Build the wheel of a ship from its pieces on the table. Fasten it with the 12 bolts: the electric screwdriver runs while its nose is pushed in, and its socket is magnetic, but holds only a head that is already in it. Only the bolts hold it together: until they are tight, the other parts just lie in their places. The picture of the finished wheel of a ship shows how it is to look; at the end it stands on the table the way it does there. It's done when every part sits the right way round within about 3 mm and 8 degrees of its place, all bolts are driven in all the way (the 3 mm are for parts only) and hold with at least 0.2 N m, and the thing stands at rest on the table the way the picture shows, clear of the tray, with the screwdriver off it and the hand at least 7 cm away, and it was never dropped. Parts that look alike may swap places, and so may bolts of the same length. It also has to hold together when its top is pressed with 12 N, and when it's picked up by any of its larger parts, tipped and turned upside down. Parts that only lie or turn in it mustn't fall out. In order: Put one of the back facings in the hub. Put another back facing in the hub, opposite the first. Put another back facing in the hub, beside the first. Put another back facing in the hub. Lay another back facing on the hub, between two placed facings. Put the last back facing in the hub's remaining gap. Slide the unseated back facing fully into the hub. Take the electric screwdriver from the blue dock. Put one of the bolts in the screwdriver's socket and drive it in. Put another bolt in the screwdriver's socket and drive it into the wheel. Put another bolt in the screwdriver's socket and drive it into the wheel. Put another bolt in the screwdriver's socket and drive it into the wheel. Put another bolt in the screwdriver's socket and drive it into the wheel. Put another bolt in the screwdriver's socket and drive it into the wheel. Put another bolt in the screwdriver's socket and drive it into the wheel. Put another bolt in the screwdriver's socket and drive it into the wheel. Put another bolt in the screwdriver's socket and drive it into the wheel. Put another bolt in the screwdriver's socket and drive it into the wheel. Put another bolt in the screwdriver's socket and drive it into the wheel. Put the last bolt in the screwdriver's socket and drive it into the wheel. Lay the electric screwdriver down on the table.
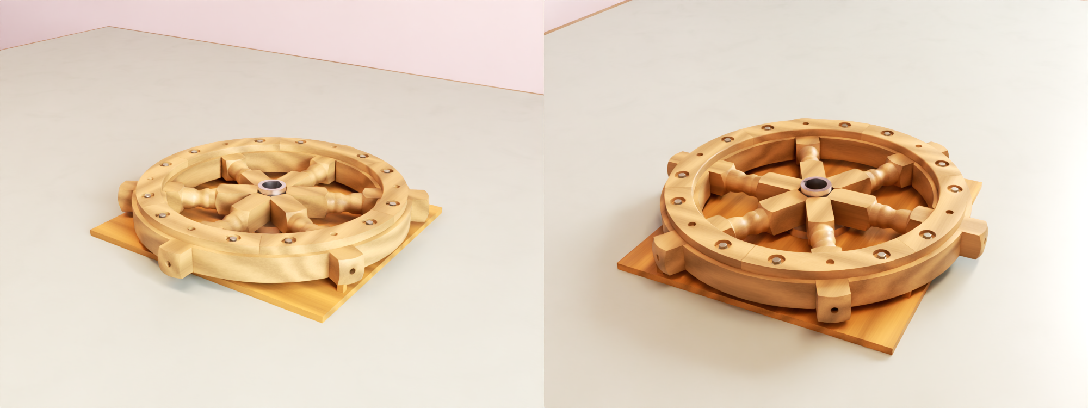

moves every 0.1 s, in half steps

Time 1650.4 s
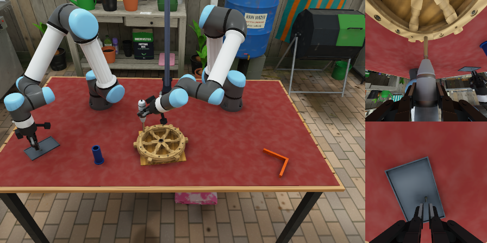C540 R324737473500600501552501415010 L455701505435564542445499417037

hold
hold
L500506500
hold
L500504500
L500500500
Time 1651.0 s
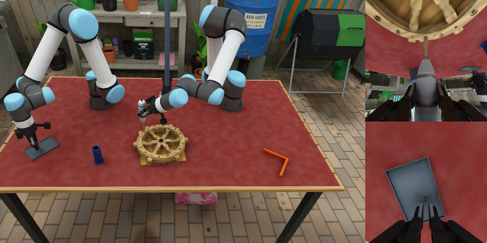C540 R324737473500600501552501415010 L455701505436564542444499417037

L500498500498498501500
L500498500498494501500
L500498500500492500500
L500496500
L501494502498496501500
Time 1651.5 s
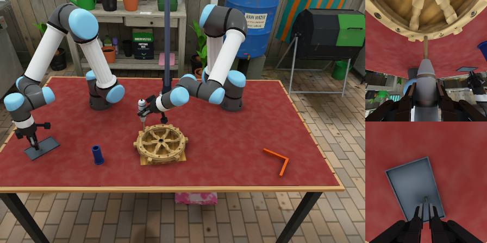C540 R324737473500600501552501415010 L455701505434564539448498415037

L503490501500494500500
hold
hold
hold
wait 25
R500508500
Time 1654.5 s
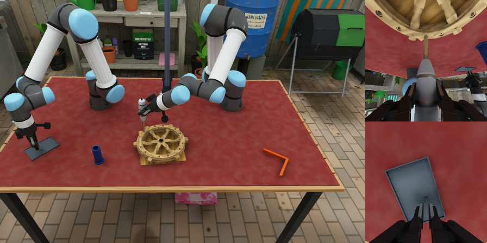C540 R324737473500600501552501415010 L455700505433564538450499413037

R498518501501502502500
R498520501
R499518498
R499512498
R500508500
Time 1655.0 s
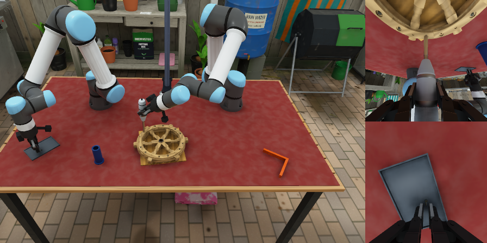C540 R323742472499600501552502414010 L455700505433564538450499413037

R500504500
hold
hold
R500500500498500501503
R500500500498500501503
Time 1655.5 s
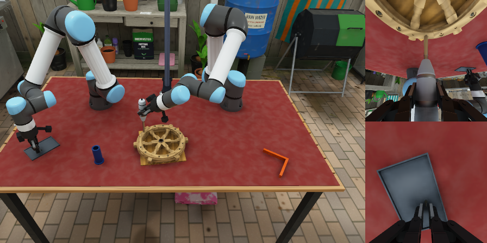C540 R323742472499600501552501414013 L455700505433564538450499413037

R500500500500500500495
hold
hold
hold
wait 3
R503500501
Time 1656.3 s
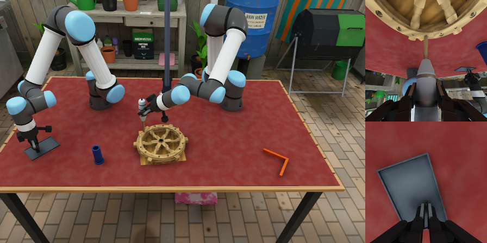C540 R323742472499600501552501414005 L455700505433564538450499413037

R505500502
R503500503499500498500
hold
hold
L500498500
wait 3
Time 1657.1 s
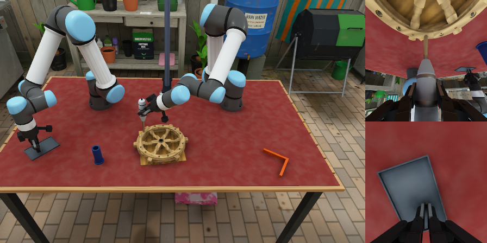C540 R324742473500600500552500414005 L455700505433564538450499413037

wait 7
R502500499500500500495 L500496500
L499482498
R500500500 L497466497
L488446489
L474432480
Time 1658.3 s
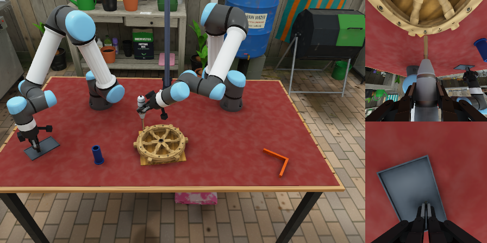C540 R324742473500600500552500414002 L453693504433564537450499413037

L458428466500504500500
L446432456500504500500
L439438447500504500500
L434446445501504502500
R500492500 L432450446501506502500
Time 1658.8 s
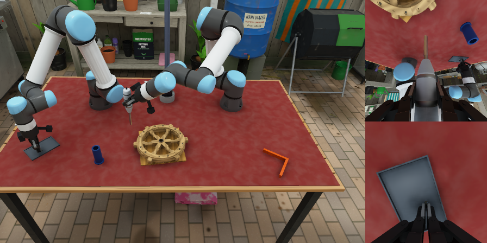C540 R324742473499600500552501414002 L439676492435565540447499415037

R500484500 L430452446
R500480500 L432454446498504501500
R500478500 L434462445499504503500
R500478500 L440474451501504502500
R500480500 L449488459501504502500
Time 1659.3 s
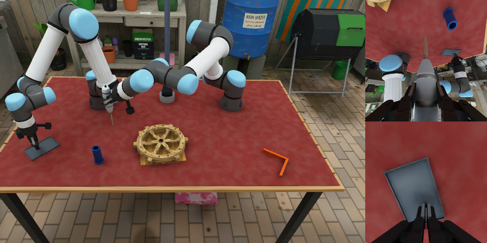C540 R324738473499600500552500414002 L422666479437565543443499418037

R500480500 L467504473
R500478500 L484512485
R502472499502498499500 L495508493
R504462499503498497500 L499502498500500500500
R518448498506496492500 L500498500
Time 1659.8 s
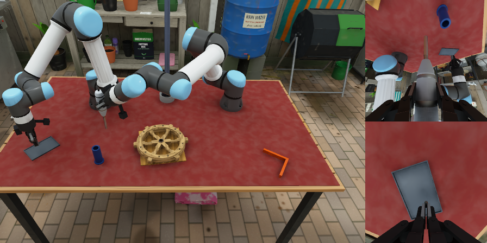C540 R324730473500600501552501415002 L416667474438564544441499419037

R535442498509492484500
R553444494513488478500
R564458490518486472500
R573466489521484469500
R578472491522484467500
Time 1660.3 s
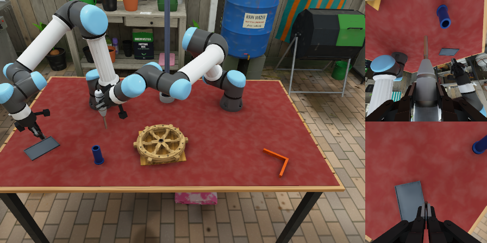C540 R339717471519597515562500421002 L416667474438565544441499419037

R578478493522486467500
R578484491521488469500
R578490491523488469500
R580492491525488468500
R580494493525488470500
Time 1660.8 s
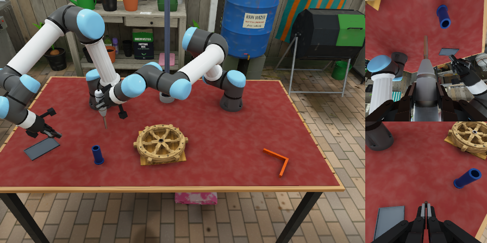C540 R361712469541583538571497430002 L416667474438565544441499419037

R580494493525490470500
R580496493525492470500
R578496491526492472500
R578496493529492473500
R581496495530492472500
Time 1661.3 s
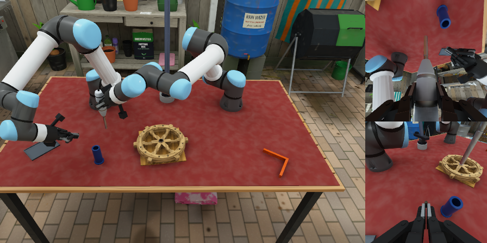C540 R382710468554560559576495435002 L416667474438565544441499419037

R582496496531494474500
R580496497531494474500
R582498498534496475500
R581500501534496477500
R573500508531498480500
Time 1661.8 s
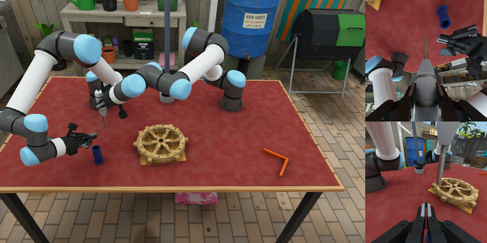C540 R404709467560528575579497439002 L416667474438565544441499419037

R562500514528498484500
R547502517521500488500
R528504518513500493500
R514504510
R505502502502500499500
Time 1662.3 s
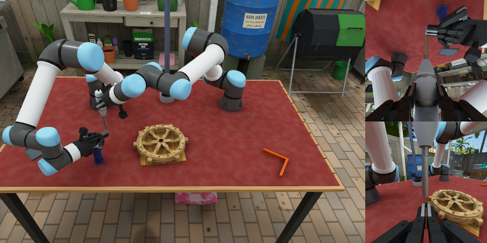C540 R415709471560510579580499439002 L416667474438565544441499419037

R500500500
hold
hold
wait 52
L504504499
L505510496
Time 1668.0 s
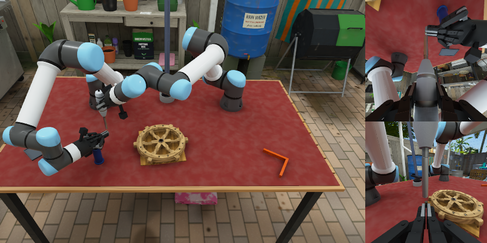C540 R415709471560510579579500439002 L416668474438565544441499419037

L503512497
R500498500 L502510499
L502506499
L502502499
L500502500
